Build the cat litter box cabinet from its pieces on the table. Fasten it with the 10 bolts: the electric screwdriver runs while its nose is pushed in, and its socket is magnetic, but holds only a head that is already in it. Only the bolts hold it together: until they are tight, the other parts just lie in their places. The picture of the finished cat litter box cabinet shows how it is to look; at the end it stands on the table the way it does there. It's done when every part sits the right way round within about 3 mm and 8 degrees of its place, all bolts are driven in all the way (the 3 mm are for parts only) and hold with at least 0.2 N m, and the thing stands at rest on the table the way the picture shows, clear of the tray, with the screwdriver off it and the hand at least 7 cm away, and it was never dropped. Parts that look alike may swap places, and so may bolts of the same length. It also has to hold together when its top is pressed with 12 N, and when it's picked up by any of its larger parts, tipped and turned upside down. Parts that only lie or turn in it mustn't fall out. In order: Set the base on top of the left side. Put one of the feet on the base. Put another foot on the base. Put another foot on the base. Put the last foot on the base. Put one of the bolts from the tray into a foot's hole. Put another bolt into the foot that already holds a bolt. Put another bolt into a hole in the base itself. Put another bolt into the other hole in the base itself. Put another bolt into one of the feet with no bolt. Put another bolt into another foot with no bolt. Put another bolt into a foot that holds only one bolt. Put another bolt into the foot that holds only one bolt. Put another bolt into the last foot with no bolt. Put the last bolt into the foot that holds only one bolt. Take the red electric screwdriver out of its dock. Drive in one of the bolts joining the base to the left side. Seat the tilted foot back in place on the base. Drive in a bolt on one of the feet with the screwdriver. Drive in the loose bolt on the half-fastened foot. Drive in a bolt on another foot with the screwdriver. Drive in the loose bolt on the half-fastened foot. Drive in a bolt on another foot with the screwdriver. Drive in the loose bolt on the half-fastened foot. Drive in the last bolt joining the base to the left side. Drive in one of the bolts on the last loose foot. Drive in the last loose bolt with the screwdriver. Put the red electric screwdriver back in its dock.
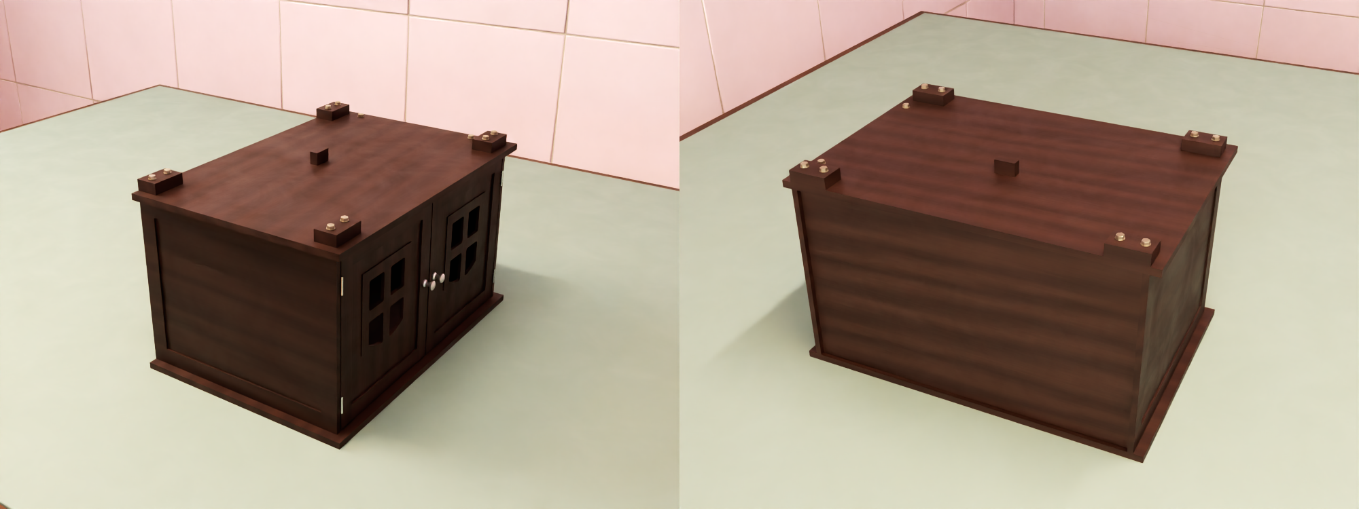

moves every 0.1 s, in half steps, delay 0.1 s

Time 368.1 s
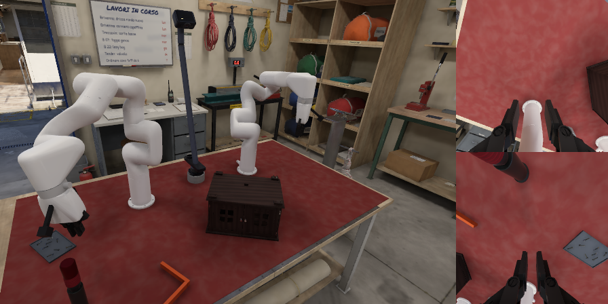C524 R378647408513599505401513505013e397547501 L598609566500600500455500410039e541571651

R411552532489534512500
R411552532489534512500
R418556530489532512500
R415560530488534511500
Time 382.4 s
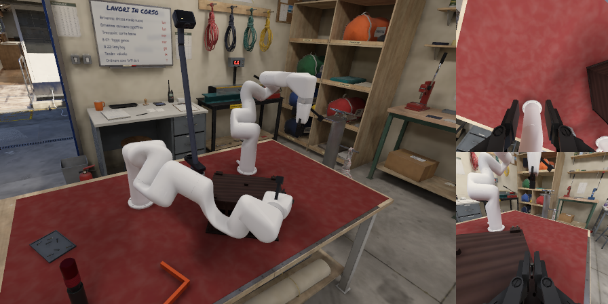C524 R557636459538513592593494463006e440604446 L598609566500600500455500410039e541571651

hold
hold
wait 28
R500502500
R500504500
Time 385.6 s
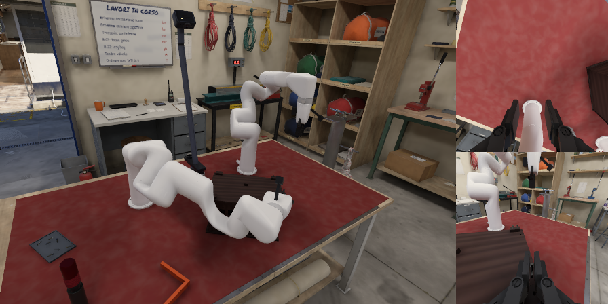C524 R557636459538514592593494463006e440604446 L598609566500600500455500410039e541571651

R500506500
R500506500
R500506500
R500506500
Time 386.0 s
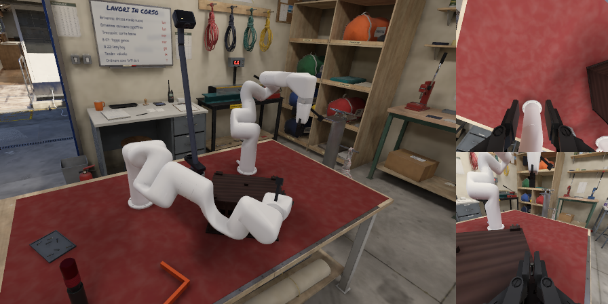C524 R557637459538514592593494463006e440604446 L598609566500600500455500410039e541571651

R500508500
R500508500
hold
hold
